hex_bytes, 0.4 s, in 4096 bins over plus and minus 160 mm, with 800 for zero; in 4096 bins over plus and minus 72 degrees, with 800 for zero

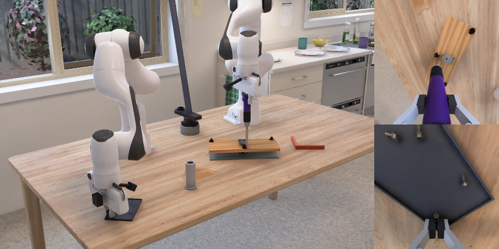R -281 749 1328, 0 100 0, 64 0 -77, 2. L 243 497 1812, 0 100 -1, -36 1 93, 30. Camera 768, -1 31 95, 100 2 0

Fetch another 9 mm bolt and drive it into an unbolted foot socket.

82880780E800800800EBF800800800800800800FFC
